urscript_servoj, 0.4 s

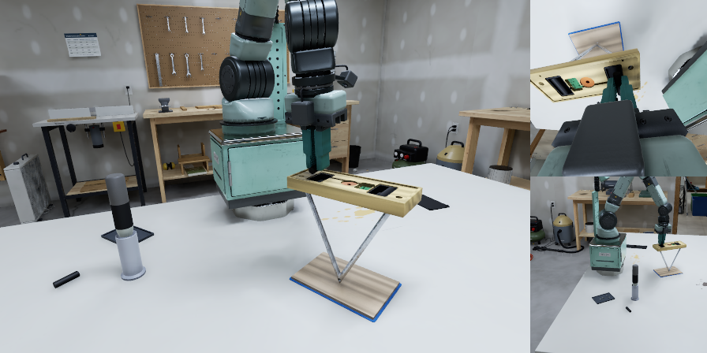R joints -16 21 -17 129 21 37 43, 348 0 230, -6 11 -99, -88 -48 0, 12. Camera 816 -258 370, -91 30 -30, 33 94 -4
servoj([-0.2745, 0.3701, -0.3018, 2.2432, 0.3699, 0.6383, 0.7535])
rq_move(224)

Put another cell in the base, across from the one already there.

servoj([-0.2737, 0.3748, -0.2987, 2.2456, 0.3728, 0.6297, 0.7498])
rq_move(255)
